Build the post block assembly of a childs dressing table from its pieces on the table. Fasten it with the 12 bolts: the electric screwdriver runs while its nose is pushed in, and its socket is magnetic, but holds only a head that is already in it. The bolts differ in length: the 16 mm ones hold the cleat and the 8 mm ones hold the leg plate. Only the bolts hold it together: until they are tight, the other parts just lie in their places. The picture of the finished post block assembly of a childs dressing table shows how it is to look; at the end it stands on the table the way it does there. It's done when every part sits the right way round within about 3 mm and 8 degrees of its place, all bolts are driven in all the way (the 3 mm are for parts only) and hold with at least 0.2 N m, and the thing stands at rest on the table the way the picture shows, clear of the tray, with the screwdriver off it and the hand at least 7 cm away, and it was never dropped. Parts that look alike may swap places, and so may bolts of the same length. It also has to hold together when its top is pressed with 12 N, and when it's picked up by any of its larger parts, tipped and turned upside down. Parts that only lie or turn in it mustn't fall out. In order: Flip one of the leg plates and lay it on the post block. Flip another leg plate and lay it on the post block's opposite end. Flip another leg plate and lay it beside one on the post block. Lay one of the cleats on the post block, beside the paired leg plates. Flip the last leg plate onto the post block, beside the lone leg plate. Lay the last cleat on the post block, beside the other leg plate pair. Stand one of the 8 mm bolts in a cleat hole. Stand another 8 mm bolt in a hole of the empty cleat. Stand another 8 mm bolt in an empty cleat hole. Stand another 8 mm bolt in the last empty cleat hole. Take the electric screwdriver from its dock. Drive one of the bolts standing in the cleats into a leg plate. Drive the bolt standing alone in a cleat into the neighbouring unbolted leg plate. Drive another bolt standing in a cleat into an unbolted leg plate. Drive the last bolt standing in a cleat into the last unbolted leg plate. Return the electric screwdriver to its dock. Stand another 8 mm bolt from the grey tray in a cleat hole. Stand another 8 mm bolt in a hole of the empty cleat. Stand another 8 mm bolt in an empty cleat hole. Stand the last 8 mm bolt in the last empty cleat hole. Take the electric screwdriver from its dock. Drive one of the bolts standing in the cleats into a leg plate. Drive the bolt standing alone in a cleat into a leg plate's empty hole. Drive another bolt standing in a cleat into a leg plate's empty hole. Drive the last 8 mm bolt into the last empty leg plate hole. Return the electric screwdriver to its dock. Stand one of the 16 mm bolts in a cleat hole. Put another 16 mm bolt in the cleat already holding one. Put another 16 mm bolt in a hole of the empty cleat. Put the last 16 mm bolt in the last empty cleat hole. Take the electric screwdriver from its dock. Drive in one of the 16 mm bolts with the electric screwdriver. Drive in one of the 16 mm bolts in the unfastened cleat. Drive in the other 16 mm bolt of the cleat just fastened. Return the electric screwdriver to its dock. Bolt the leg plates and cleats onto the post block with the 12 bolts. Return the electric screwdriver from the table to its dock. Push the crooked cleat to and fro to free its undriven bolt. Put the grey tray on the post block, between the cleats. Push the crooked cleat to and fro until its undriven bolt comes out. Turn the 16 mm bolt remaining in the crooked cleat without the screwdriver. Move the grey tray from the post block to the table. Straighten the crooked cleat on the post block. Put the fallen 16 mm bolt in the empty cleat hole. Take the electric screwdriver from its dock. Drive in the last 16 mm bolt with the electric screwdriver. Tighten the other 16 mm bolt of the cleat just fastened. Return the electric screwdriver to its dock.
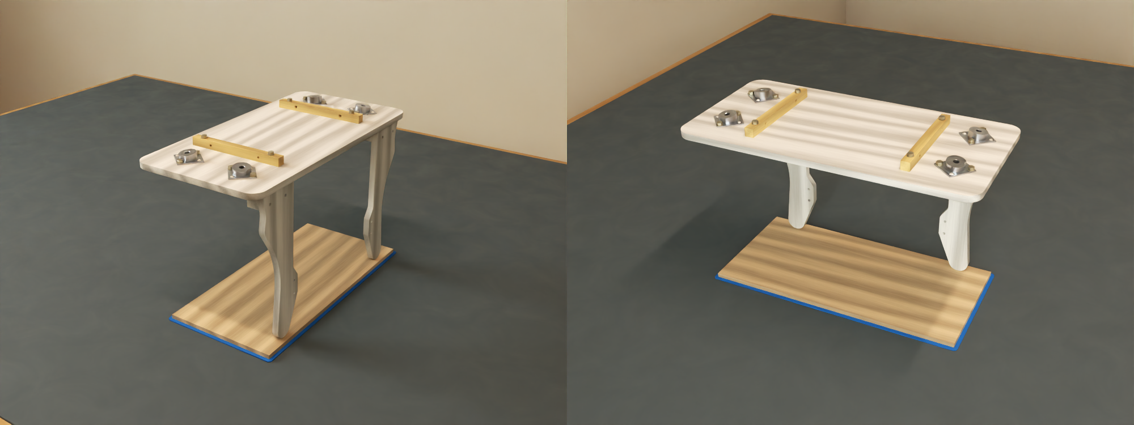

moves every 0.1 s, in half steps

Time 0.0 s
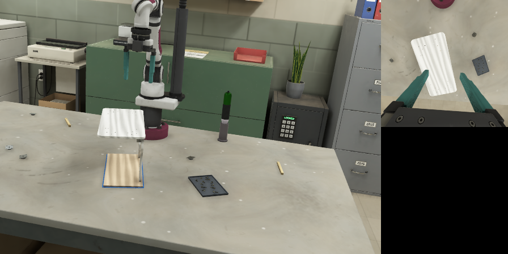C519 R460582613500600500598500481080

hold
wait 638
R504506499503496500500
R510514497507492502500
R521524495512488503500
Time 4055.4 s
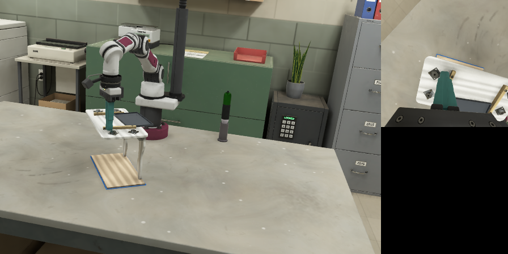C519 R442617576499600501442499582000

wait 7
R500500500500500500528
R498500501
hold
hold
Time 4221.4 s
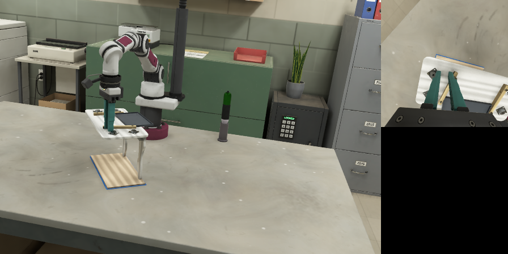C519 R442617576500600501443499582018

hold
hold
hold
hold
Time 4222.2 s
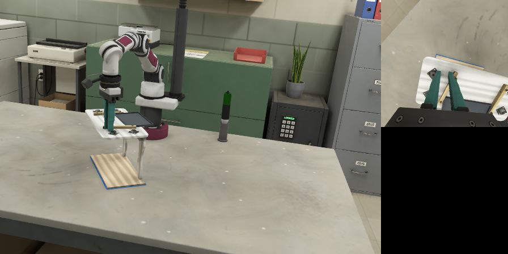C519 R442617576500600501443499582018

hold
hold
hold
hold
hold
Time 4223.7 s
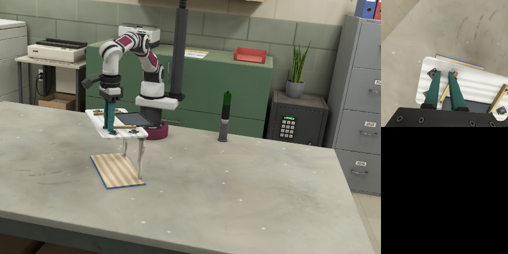C519 R442617576500600501443499582018

hold
hold
hold
hold
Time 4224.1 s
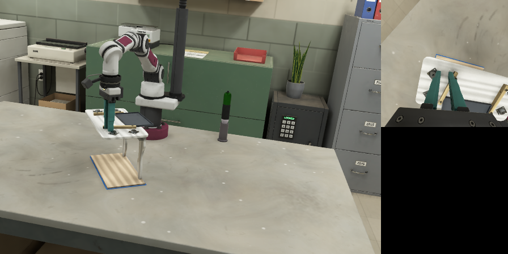C519 R442617576500600501443499582018

hold
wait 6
R498500501501496502500
hold
hold
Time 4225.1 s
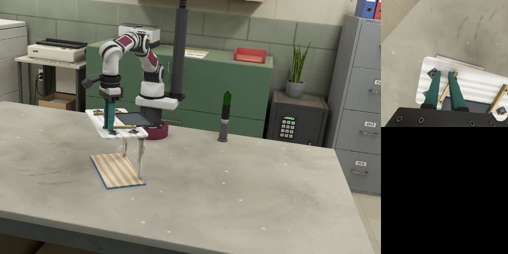C519 R442617576500600501443499582018

hold
hold
hold
hold
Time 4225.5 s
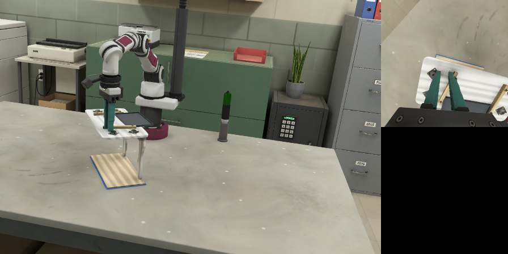C519 R442617576500600501443499582019

hold
hold
hold
hold
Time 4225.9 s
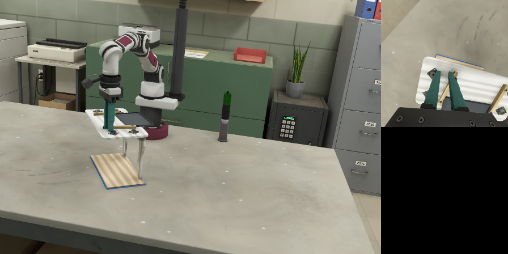C519 R442617576500600501443499582019

hold
hold
hold
hold
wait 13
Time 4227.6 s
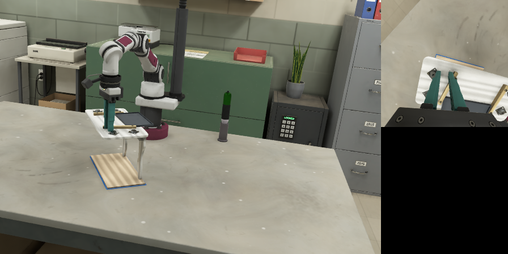C519 R442617576500600501443499582019

hold
hold
hold
hold
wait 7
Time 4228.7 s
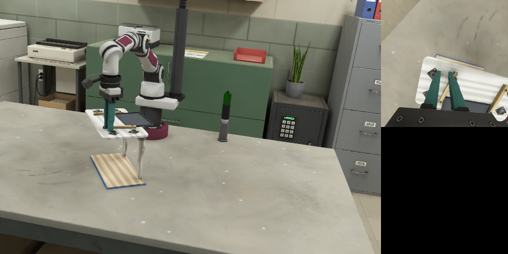C519 R442617576499600501443499582019

hold
hold
hold
hold
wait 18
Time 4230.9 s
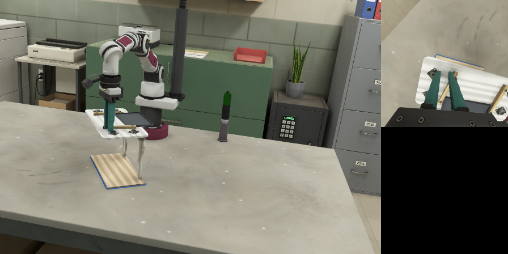C519 R442617576499600501443499582019

hold
hold
hold
hold
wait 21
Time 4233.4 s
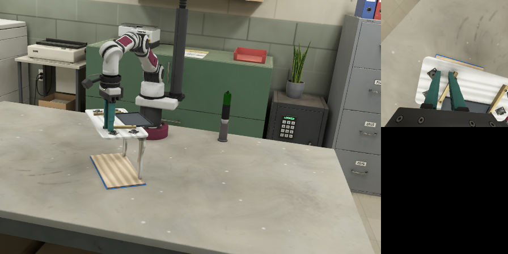C519 R442617576499600501442499582019

hold
hold
hold
hold
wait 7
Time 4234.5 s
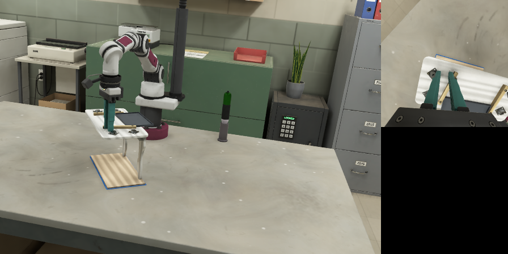C519 R442617576499600501442499582019

hold
hold
hold
hold
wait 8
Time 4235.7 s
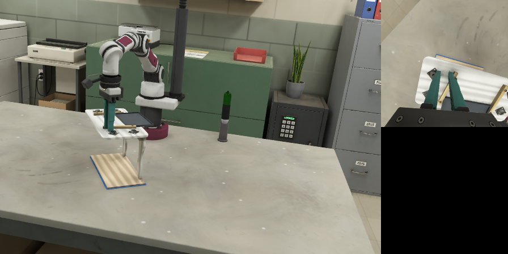C519 R442617576499600501442499582019

hold
hold
hold
hold
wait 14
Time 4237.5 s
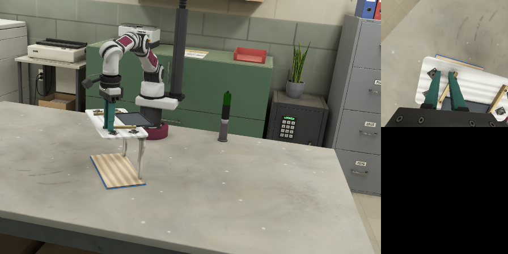C519 R442617576499600501442499582019

hold
hold
hold
hold
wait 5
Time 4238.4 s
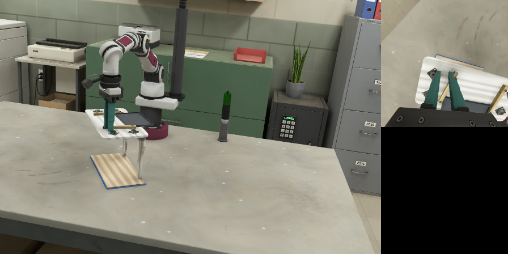C519 R442617576499600501442499582019

hold
hold
hold
hold
